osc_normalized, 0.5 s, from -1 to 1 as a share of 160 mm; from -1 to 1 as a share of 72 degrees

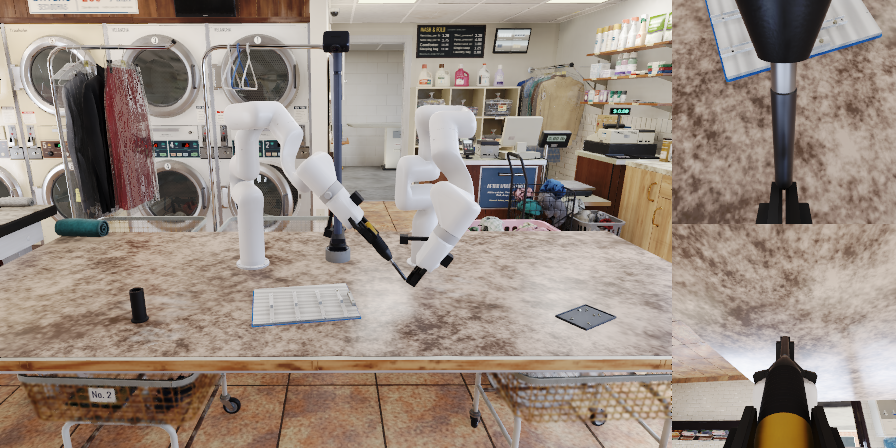R 431 91 240, 13 69 -71, -98 18 -1, 36. L 455 227 107, -9 -51 -85, -99 17 0, 2. Camera 1715 -6 627, -96 0 -27, 0 100 0

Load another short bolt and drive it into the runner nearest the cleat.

[-0.002, -0.003, 0.002, 0.000, 0.000, 0.000, 0.98, 0.001, 0.002, -0.001, 0.000, 0.000, 0.000, 0.62]
